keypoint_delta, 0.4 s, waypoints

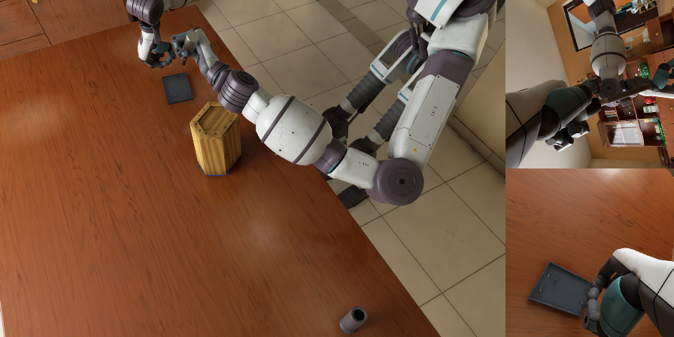R -293 889 1046, 52 80 30, -84 55 -2, 0, tips 24 51 133, 28 66 135, 9 55 83. L -235 638 808, -99 7 16, -11 43 -89, 0, tips 85 -117 98, 31 -42 86, 7 -40 72. Base. Camera 1008, 0 83 55, 100 -1 0

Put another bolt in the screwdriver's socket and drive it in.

R516480472486490539493493524t501502500i501497499m500500499 L500499500501501500501501500t498499501i500499494m500494498 B500500500
